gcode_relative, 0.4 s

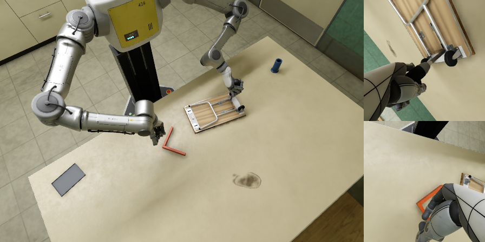R 563 -203 894, 59 -25 -77, -58 53 -62, 0, tips 18 40 122, 19 62 123, 7 47 80, -11 43 71. L 544 361 908, 47 82 -33, -64 57 51, 0, tips 25 -81 121, 25 -85 103, 6 -56 89, -12 -43 79. Base. Camera 1005 -299 1894, -42 23 -88, 56 83 -5

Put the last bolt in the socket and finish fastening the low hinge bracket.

T2 G91 G1 X-0.3 Y-0.7 Z-1.7
